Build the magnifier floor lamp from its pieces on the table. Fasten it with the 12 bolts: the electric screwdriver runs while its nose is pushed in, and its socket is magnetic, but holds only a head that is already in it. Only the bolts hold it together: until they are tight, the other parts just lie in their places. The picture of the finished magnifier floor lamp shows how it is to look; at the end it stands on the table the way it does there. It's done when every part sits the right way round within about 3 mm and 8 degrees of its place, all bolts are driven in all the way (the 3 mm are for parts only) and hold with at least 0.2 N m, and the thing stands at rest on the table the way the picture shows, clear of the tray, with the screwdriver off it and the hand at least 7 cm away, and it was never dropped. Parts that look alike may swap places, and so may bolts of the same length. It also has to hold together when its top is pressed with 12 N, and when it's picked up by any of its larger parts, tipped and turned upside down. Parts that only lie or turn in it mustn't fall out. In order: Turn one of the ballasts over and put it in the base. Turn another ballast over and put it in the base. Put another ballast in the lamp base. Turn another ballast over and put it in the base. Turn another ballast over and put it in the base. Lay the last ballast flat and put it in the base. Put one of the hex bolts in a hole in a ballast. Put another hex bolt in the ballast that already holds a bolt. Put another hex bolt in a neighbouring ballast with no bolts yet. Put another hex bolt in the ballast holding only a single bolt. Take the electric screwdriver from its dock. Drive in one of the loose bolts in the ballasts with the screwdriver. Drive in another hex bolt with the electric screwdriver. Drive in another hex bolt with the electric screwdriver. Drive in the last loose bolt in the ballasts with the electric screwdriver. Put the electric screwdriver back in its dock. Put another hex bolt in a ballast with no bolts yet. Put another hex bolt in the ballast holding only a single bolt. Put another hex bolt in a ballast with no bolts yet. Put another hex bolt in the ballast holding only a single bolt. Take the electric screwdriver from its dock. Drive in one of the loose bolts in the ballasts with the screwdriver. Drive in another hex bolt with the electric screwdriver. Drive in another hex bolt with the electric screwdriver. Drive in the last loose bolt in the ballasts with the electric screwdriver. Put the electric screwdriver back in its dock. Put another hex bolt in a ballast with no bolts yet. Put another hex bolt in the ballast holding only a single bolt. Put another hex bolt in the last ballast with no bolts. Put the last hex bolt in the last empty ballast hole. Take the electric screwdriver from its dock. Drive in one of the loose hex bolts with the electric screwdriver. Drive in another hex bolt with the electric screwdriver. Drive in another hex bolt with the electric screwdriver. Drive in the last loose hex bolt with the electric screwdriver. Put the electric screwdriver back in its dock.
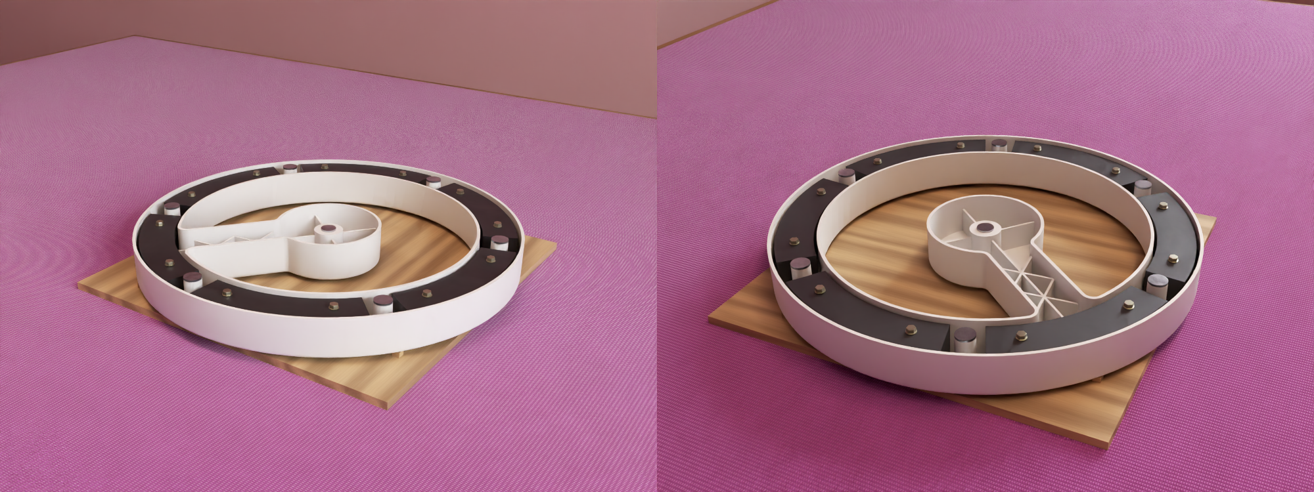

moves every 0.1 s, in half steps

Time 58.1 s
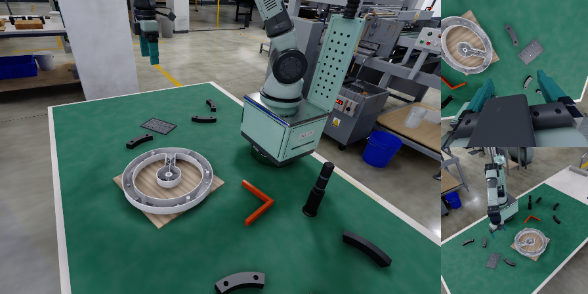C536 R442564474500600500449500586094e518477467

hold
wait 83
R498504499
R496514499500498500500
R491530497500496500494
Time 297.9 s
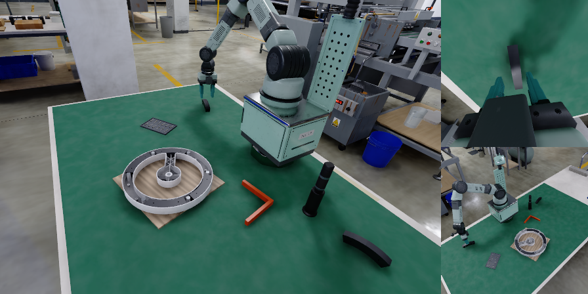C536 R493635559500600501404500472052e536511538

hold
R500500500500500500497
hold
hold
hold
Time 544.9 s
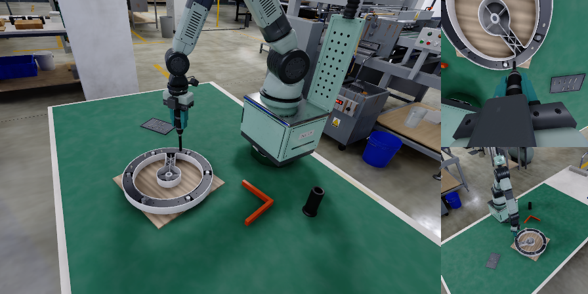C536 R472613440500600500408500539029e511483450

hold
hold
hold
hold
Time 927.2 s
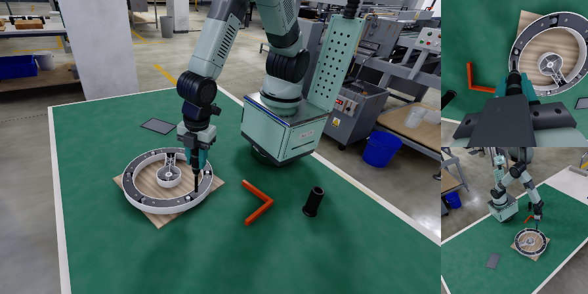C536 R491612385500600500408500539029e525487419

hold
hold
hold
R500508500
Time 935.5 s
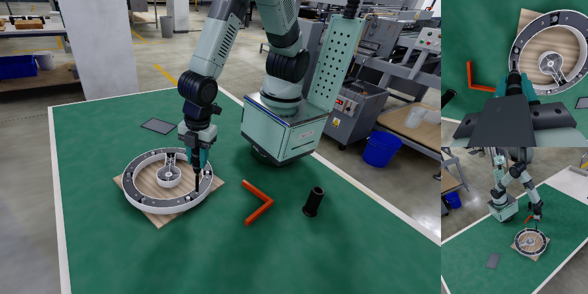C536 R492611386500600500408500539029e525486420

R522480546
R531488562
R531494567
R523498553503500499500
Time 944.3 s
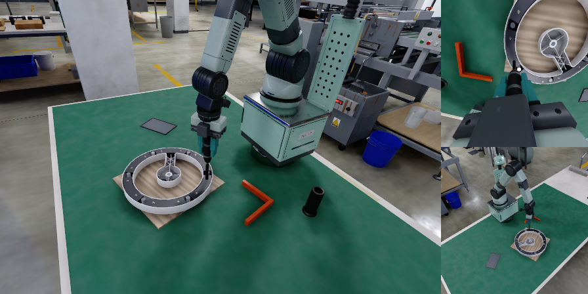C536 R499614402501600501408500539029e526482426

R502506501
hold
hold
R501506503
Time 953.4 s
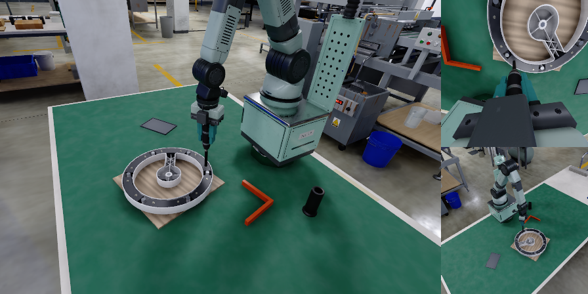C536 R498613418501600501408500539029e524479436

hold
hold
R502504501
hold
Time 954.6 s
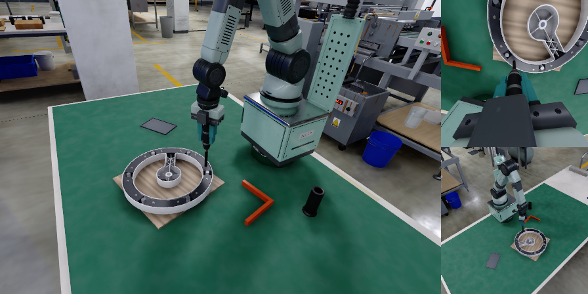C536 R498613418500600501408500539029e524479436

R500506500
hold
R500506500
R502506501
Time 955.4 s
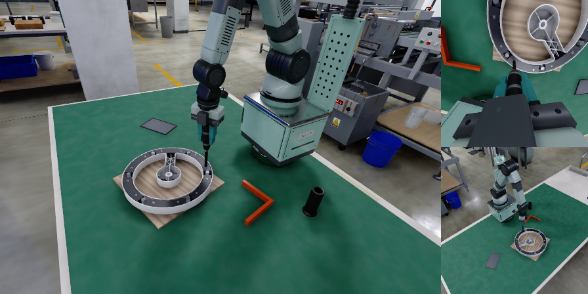C536 R498613418500600501408500539029e524479435

hold
R502506501
hold
R500506500
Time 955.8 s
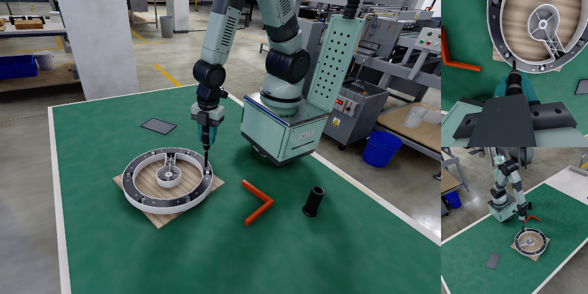C536 R498613418500600501408500539029e524479435

hold
hold
hold
R502506501
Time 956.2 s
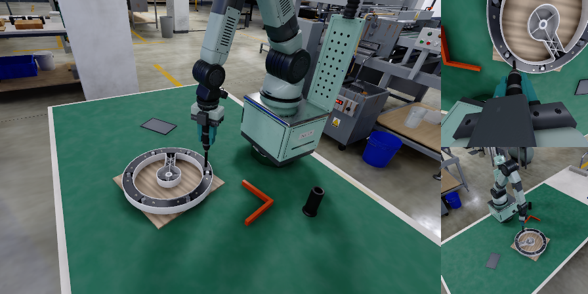C536 R498613418500600501408500539029e523479435

hold
hold
hold
R500506500
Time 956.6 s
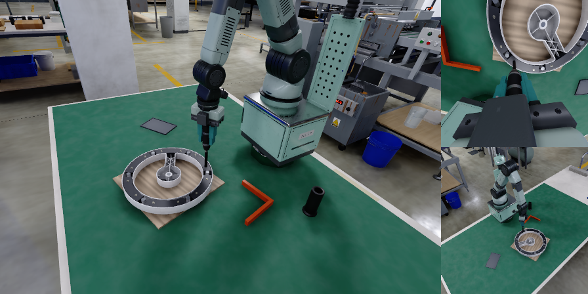C536 R498614418500600501408500539029e523480435

hold
hold
R502506501
hold
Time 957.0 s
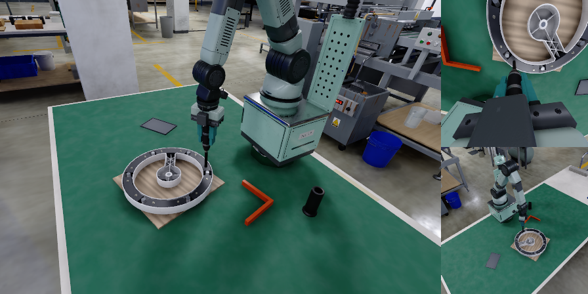C536 R498614418500600501408500539029e523480435

hold
hold
R500506500
R500498500
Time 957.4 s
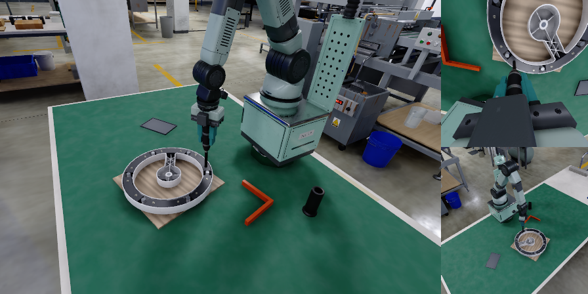C536 R498614418500600501408500539029e523480435

hold
hold
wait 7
R502500501
R502496501
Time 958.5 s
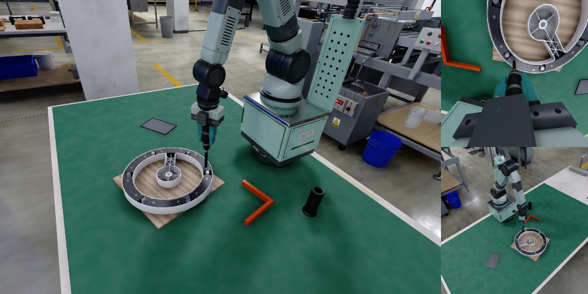C536 R498613418500600501408500539029e524479435

R499490502
R497480503
R489476517
R478480532
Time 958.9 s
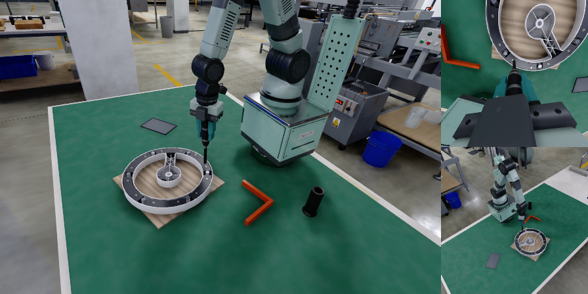C536 R496610421501600501408500539029e525478438

R466488547
R457494559
R461500554
R471500538
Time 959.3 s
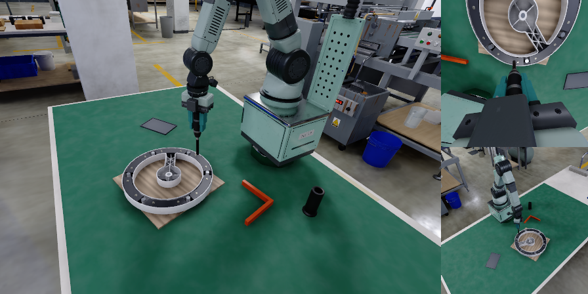C536 R488609432501600501408500539029e522477445

R484500522
hold
R499498502
hold
hold
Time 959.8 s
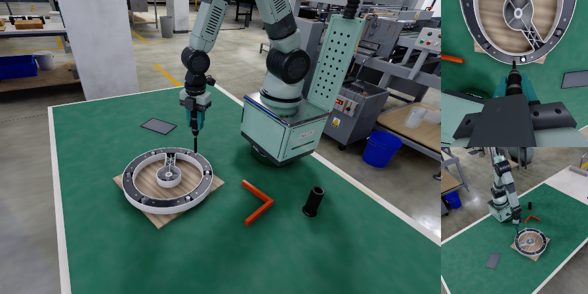C536 R487609434501600501408500539029e521478447

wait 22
R500500500
R500504500
R498508499
R498510499
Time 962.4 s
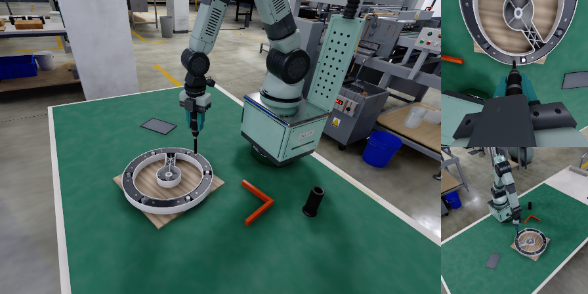C536 R487610434501600501408500539029e520478446

R500508500
R500506500
R500506500
hold
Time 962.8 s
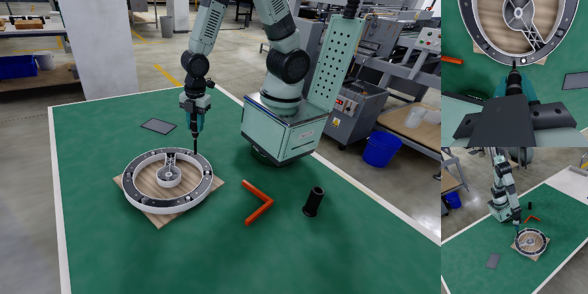C536 R487611434501600501408500539029e519479446

R500506500
hold
R500506500
hold
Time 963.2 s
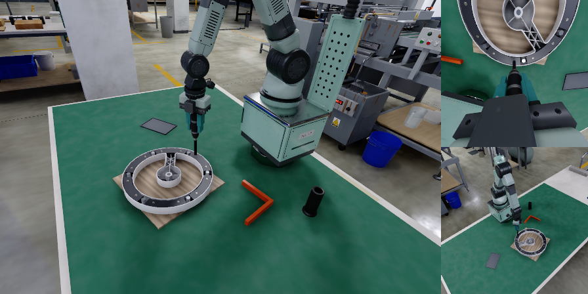C536 R487612434501600501408500539029e518479446

R500504500
hold
R500504500
R500506500
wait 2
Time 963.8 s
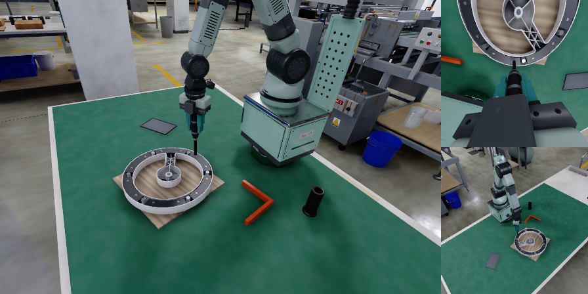C536 R487612434501600501408500539029e518479446

hold
hold
R500506500
hold
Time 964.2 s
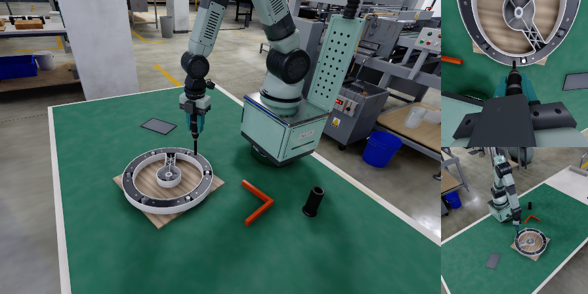C536 R487612434500600501408500539029e518480446

hold
hold
hold
hold
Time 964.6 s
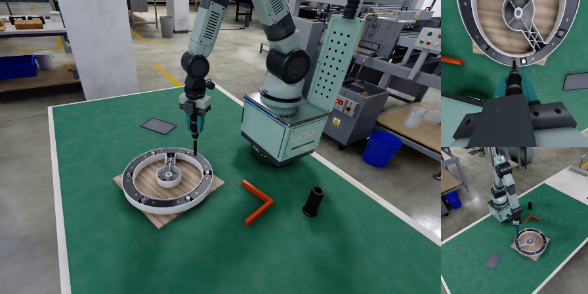C536 R487612434500600501408500539029e518480446

hold
hold
hold
hold
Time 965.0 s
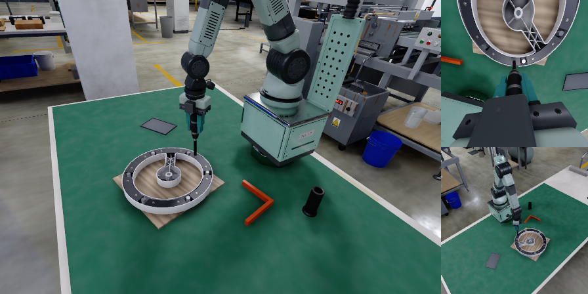C536 R487612434500600501408500539029e518480446

hold
hold
hold
hold
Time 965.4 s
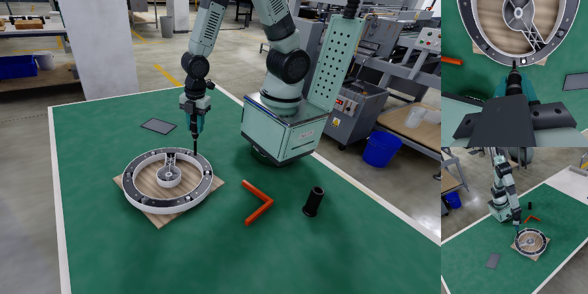C536 R487612434500600501408500539029e518480446

hold
hold
hold
hold
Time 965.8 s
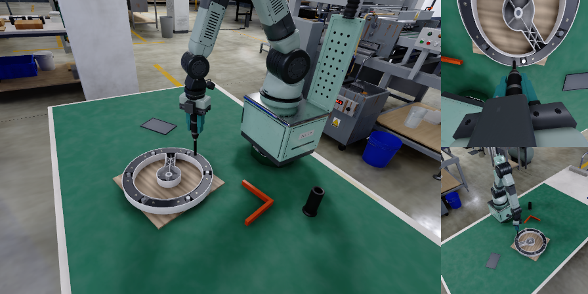C536 R487612434500600501408500539029e518480446

hold
hold
R502506501
R502508501
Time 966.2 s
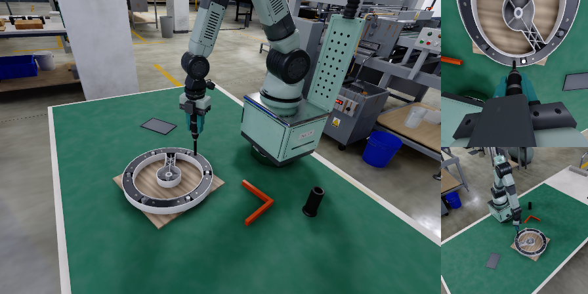C536 R487613434500600501408500539029e518480446

hold
hold
R500506500
hold
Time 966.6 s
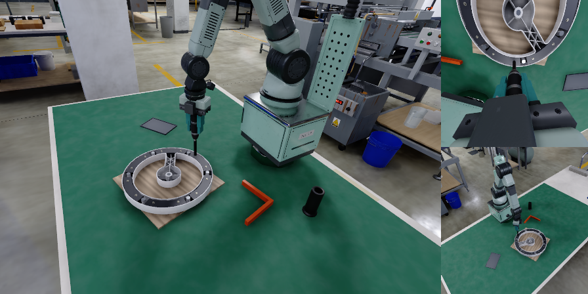C536 R487613434501600501408500539029e518480446

hold
R502508501
hold
hold
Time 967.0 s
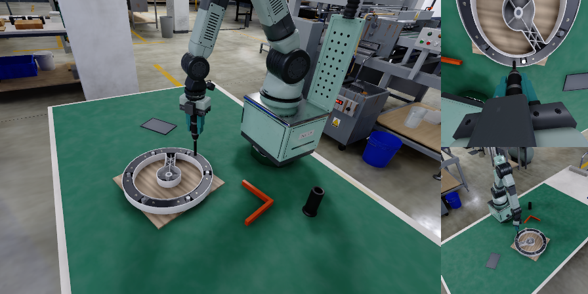C536 R487613434500600501408500539029e517480445

hold
hold
hold
hold
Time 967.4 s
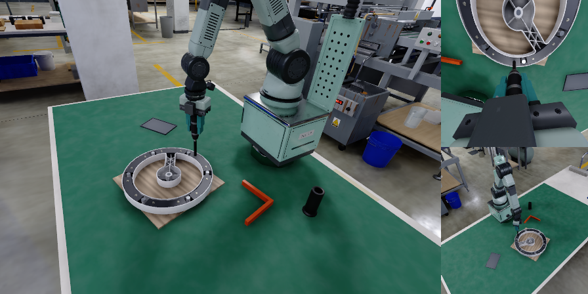C536 R487613434500600501408500539029e517480445

hold
hold
hold
hold
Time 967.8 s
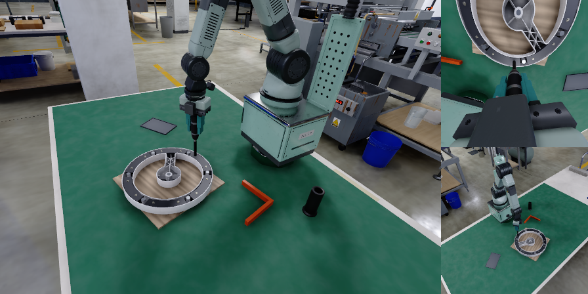C536 R487613434500600501408500539029e517480445

R501508503
hold
hold
hold
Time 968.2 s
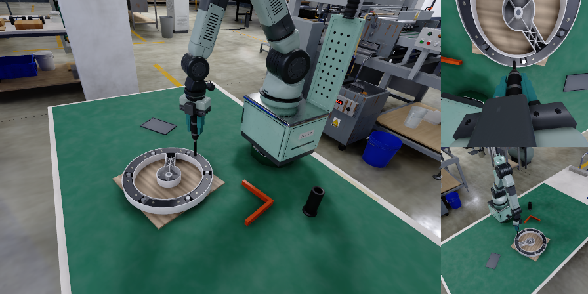C536 R487614434500600501408500539029e517480446

hold
hold
R500506500
hold
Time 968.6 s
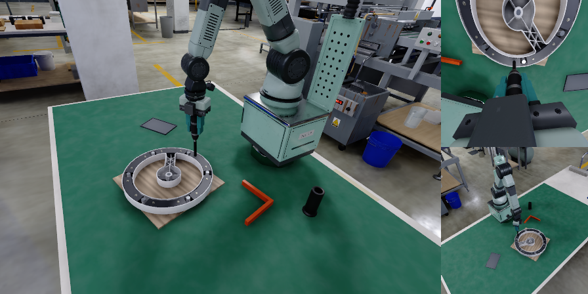C536 R487614434501600501408500539029e517480446

hold
R502506501
hold
hold
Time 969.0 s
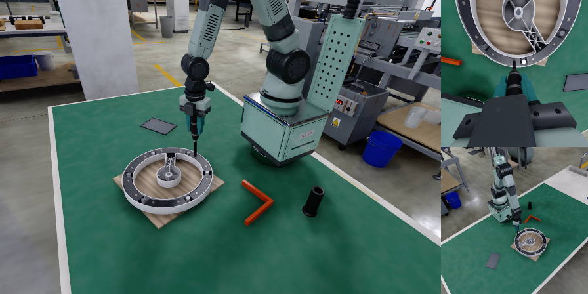C536 R487614434500600501408500539029e517480445

hold
R502506501
hold
R500506500
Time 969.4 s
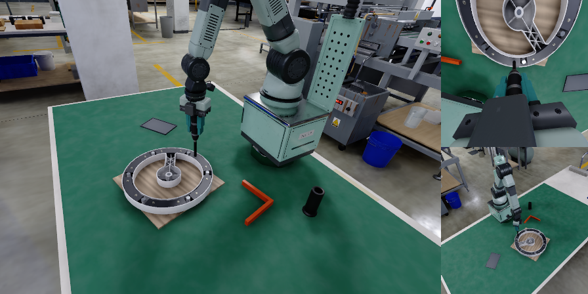C536 R487614434500600501408500538029e517480445

R500506500
R500506500500502500500
hold
hold
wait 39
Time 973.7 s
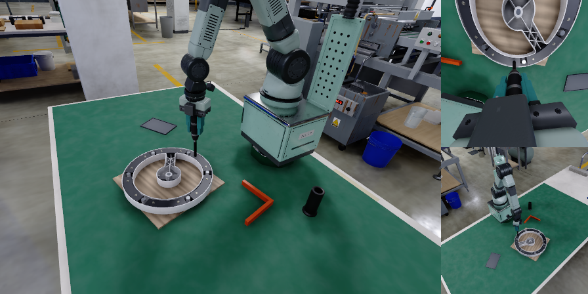C536 R487614434501600501408500539029e517481445

R502502501
R502498501
R502490501
R503484497
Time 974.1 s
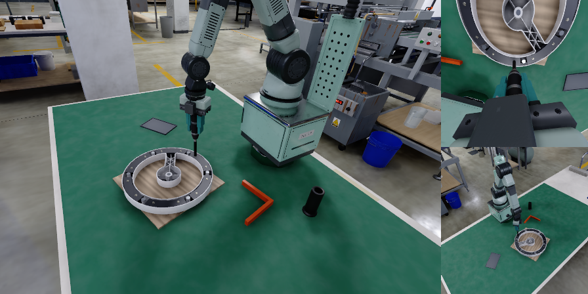C536 R487613434500600501408500539029e518480446

R513472488
R521464476
R537462462
R550462450
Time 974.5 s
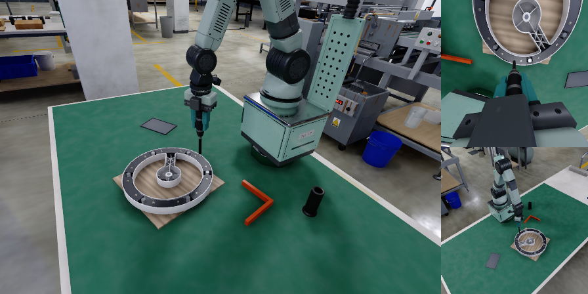C536 R493605427500600501408500539029e525476445

R560462439
R568464435
R572468435
R573472439
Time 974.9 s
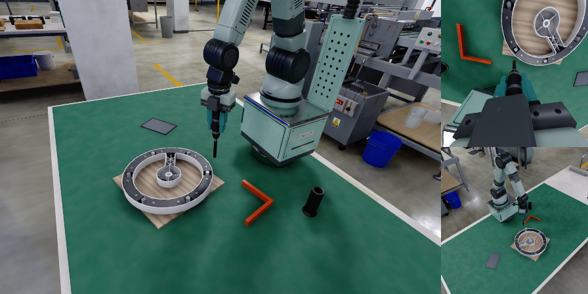C536 R507598414500600501408500539029e538471442

R579472439
R581474442
R580478444
R583482447
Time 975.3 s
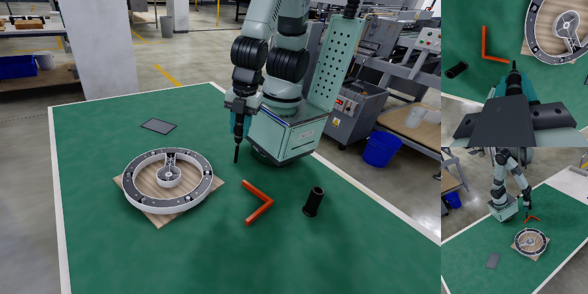C536 R524593402500600501408500539029e548469442

R584484450
R589486454
R590488456
R594490457
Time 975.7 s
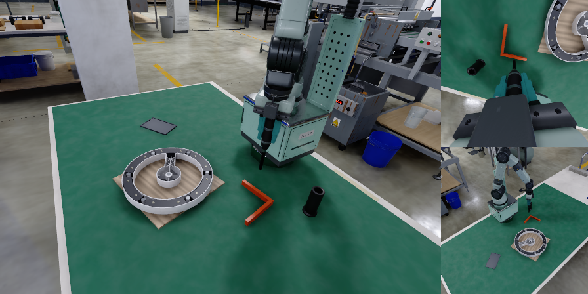C536 R544591392500600501408500539029e555468440

R593492461500500500500
R596494464
R594496468
R595498473
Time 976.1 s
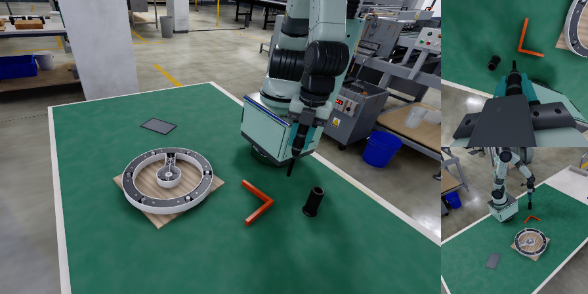C536 R564590384500600501408499540029e560469437

R594502476
R590508479
R578514484
R561520490
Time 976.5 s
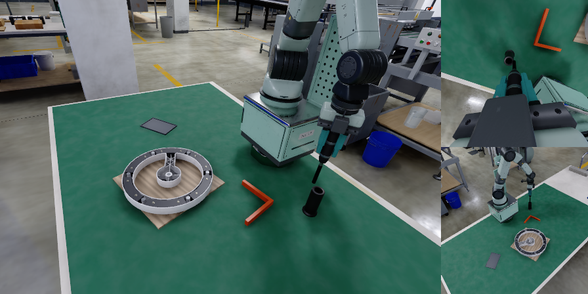C536 R582592380500600501408499540029e565471430

R536524494
R518522496
R507516498
R502510501
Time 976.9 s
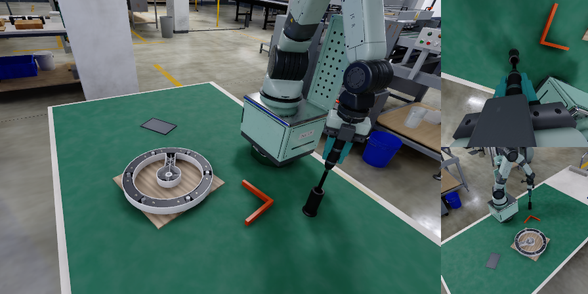C536 R586597380500600501408500540029e567473425

hold
hold
hold
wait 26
R501504498
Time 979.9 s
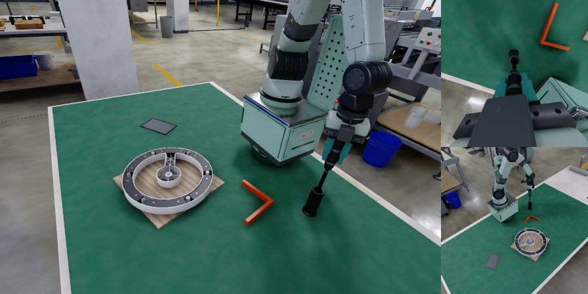C536 R586597380500600501408500540029e567473425

R501514498
R500528500
R500538500
R500548500
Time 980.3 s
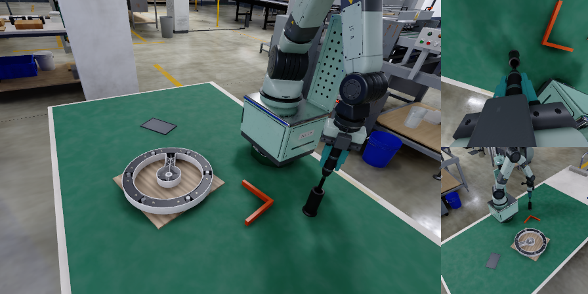C536 R586604379500600501408500540029e568476420

R502552501
R500550500
R500548500
R500544500
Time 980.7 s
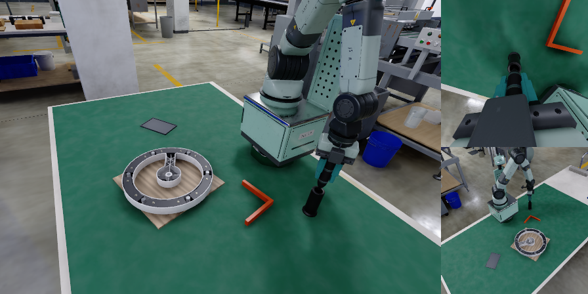C536 R586615380500600501408500539029e571482410

R500532500
R500522500
R502516501
R500512500
